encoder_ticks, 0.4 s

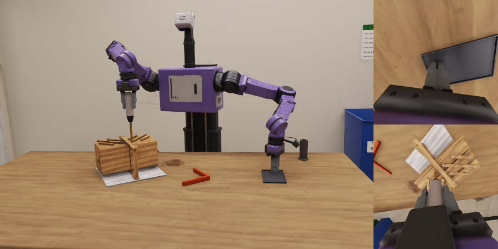R joints 136 22 51 87 -18 -94 58, 527 -111 1077, 1 0 -100, 26 -96 0, 35. L joints 136 109 29 103 -79 -93 -71, 356 528 775, 0 -2 -100, 98 -21 0, 4. Torso joints 728. Base. Camera 1859 765 1324, -89 -39 -21, -40 92 -4
3592,2294,2628,3032,1842,976,2713,35,3598,3293,2374,3221,1151,996,1237,4,728,0,0,2048

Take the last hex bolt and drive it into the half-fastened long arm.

3593,2294,2629,3032,1842,975,2714,1,3597,3293,2374,3222,1148,997,1238,0,728,0,0,2048
